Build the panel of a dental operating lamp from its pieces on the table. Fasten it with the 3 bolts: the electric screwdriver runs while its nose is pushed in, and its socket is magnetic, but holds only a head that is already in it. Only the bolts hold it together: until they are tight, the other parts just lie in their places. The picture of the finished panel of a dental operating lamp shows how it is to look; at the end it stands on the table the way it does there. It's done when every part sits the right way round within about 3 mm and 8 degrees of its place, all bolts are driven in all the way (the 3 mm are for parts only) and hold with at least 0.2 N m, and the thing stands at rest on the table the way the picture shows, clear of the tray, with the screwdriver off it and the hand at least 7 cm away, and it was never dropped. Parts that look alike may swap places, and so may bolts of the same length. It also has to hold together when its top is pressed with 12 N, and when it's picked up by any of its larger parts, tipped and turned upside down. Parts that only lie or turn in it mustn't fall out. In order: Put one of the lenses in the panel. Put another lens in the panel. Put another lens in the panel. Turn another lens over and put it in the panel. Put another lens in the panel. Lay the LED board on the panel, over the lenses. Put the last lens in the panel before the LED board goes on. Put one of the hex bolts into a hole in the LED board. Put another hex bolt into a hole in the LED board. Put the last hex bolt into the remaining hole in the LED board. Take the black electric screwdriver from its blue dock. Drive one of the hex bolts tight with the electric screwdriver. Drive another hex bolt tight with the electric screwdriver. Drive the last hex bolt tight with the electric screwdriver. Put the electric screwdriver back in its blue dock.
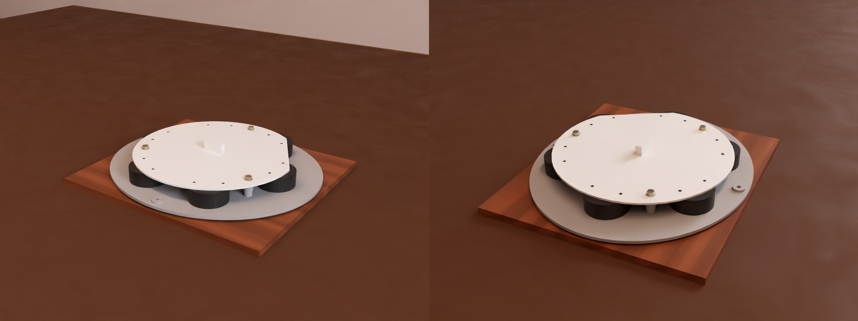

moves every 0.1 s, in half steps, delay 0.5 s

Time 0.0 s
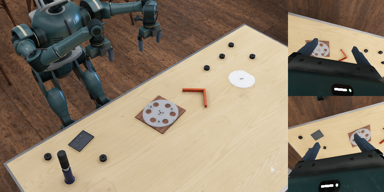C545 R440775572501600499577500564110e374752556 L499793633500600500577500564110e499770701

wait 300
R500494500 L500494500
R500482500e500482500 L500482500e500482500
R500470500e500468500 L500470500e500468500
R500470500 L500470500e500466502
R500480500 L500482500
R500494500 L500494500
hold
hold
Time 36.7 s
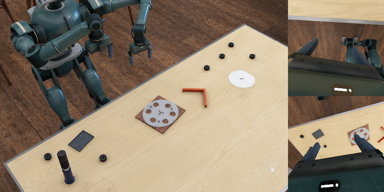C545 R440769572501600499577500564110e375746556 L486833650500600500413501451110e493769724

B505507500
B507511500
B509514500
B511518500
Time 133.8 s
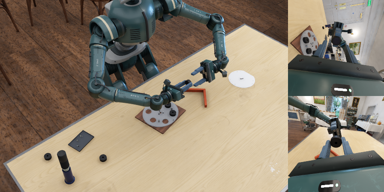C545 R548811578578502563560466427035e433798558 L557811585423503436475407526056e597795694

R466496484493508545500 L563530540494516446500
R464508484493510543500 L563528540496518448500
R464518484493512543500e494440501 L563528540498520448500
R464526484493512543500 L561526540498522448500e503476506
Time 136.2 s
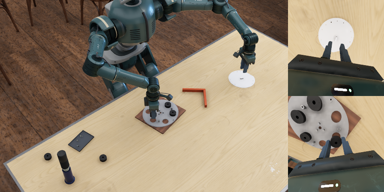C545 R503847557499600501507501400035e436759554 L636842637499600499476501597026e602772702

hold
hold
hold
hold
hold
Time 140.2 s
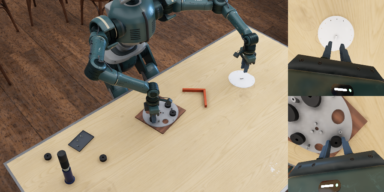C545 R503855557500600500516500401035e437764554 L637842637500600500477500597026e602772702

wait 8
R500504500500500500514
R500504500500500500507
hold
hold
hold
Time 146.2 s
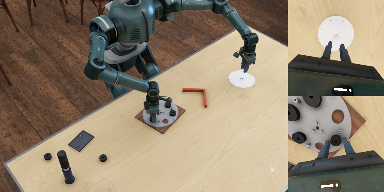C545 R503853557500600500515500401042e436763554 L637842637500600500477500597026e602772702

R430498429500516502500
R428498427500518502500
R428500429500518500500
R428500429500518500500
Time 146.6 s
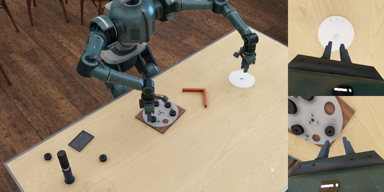C545 R495845550500600500510500400042e427760555 L637842637500600500477500597026e602772702

R428500429498518500500
R430498429498516500500
R428498427500516502500
R426498427500518502500
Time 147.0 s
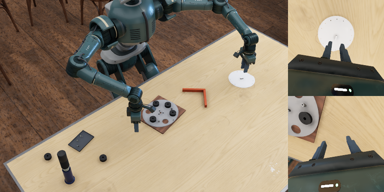C545 R480844535499600501497501400064e414762557 L637842637500600500477500597026e602772702

R426500427498518500500
R432502433498516500500
R439508442498514500500
R455516457500510500500
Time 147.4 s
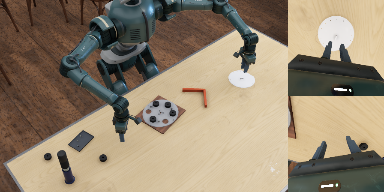C545 R464844519500600500484500401064e406764559 L636842637500600500477500597026e602772702

R471522469500508500500
R484524484
R495520494
R500512498
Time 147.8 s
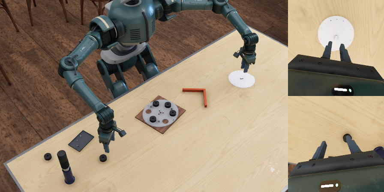C545 R450844505500600500472500404064e405766560 L636842637500600500477500597026e602772702

hold
hold
hold
hold
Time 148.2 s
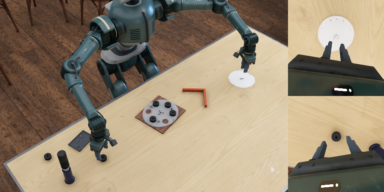C545 R441848497500600501465501406064e407769559 L637842637500600500477500597026e602772702

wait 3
R500500500500500500486
R500508502
R498516502
R500528500
R500534500
R500530500
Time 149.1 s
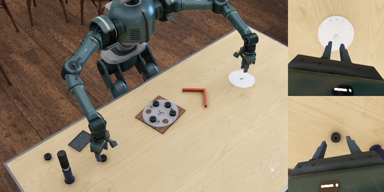C545 R441849496500600500465500406064e408770559 L637842637500600500477500597026e602772702

R500518500
R500508500
R500502500
hold
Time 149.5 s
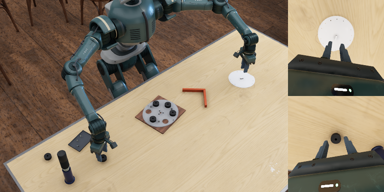C545 R441852497500600500465500406050e408771558 L636842637500600500477500597026e602772702

R500500500500500502460
R500500500500500502460
R500500500500500500460
R500500500500500500461
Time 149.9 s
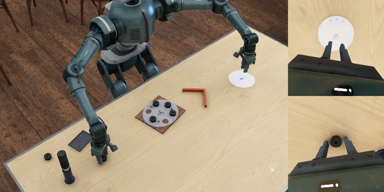C545 R441857497500600500465500406050e410773558 L636842637500600500477500597026e602772702

hold
hold
hold
hold
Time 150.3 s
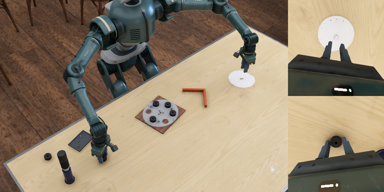C545 R441858497499600500465500406035e410773558 L637842637500600500477500597026e602772702

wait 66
R500494500
R500486500
R500474500
R500460502e488476505
R507450509500498500500
R516452522500494500500
R530466539500488500500
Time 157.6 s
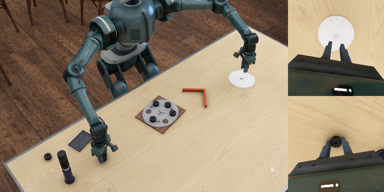C545 R441857497499600500465500406035e410773558 L637842637500600500477500597026e602772702

R544478558500480500500
R554490573500476500500
R559498578502476500500
R561500582502474500500
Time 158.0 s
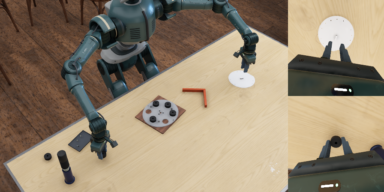C545 R442849498499600500466500406035e407769559 L637841637500600500477500597026e602771701

R561500584502474500500e502492500
R561500582500474500500
R563500582500474500500
R561502584502474500500e525492491
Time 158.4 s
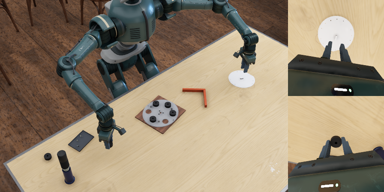C545 R449844507499600499477499403035e402766561 L636842637500600500477500597026e602771701

R561502584502472500500
R561498582502472500500
R561498584502474500500
R559502582500474500500
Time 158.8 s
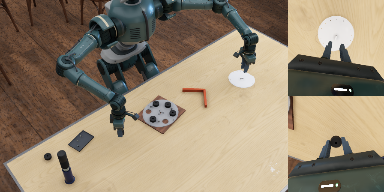C545 R464844527498600499498499400035e402765561 L636842637500600500477500597026e602771701

R561500584500474500500e561488483
R557502578502476500500
R552508571502478498500
R540518556500482498500
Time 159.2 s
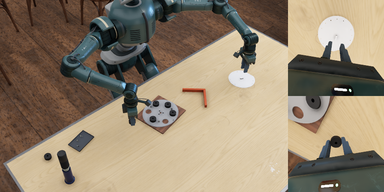C545 R477844546499600499519500402035e409763559 L637842637500600500477500597026e602772702

R526524537500488500500
R516524520
R507520507502498500500
R500514500
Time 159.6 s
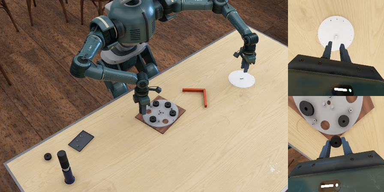C545 R490844563498600499537500407035e422761555 L637842637500600500477500597026e602772702

hold
hold
hold
hold
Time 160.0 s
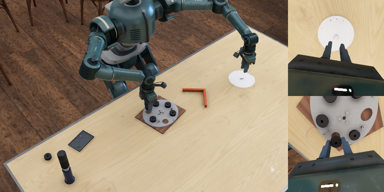C545 R496848572499600499546500411035e431763554 L637842637500600500477500597026e602772702

hold
hold
hold
hold
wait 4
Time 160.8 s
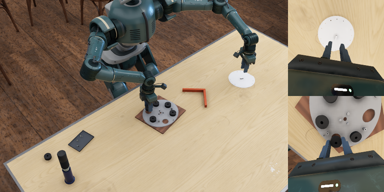C545 R497850572499600500546500411035e432764554 L637842637500600500477500597026e602772702

R500504500
R500510500
R500518500498500498500
R500522500e508504499
R500520500
R500516500
R500510500
R500506500
hold
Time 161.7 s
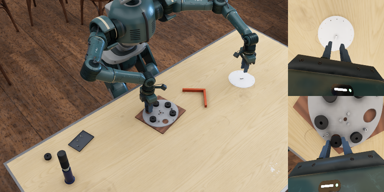C545 R497852572499600499546500411035e432765554 L637842637500600500477500597026e602772702

hold
hold
hold
hold
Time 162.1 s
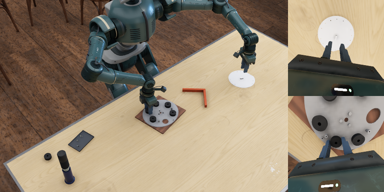C545 R497856572499600499546499411035e433766553 L636842637500600500477500597026e602771701

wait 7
R500504500500500500514
R500504500500500500507
hold
hold
hold
hold
hold
R500500500
hold
hold
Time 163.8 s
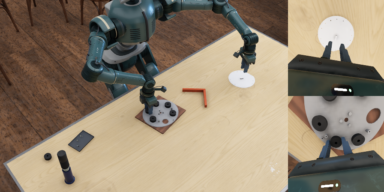C545 R497856572499600499546499411035e433766553 L636842637500600500477500597026e602771702

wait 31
R500496500 L500504500498500500496
R500488500 L498512500
R500476498 L498524500500500500493
R498462496 L498540500
R489456489 L498548500
R473458477 L498548500
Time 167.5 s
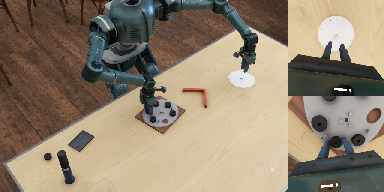C545 R497856572499600499546499411042e433767553 L637842637500600500477500597026e602771702

R458466460 L498542500
R442478444 L500536502
R431486435 L500526500
R428490431 L500514500
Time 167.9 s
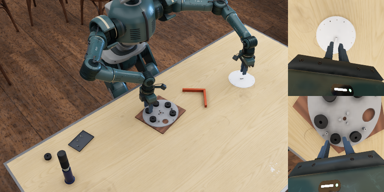C545 R496851572499600499546499411042e431764554 L636847637500600500477500597017e602774701

R428490429e427502528 L500506500500500500483
R428490431500500500500 Le500500500
R430488433 L500500500
R428490429
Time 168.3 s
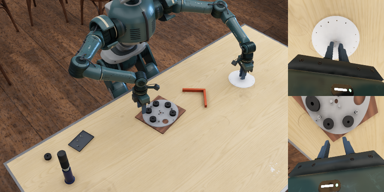C545 R486843562500600499546499411042e418762556 L636857637500600500477500597017e601778699

R426492429
R428488429
R433490435
R437492440
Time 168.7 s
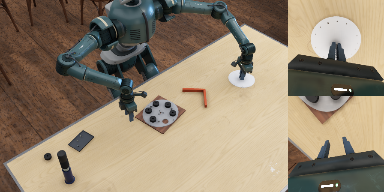C545 R470841547500600499546499411042e402763562 L636858637500600500477500597006e601779699

R451494453
R466496465
R482498482
R491498493
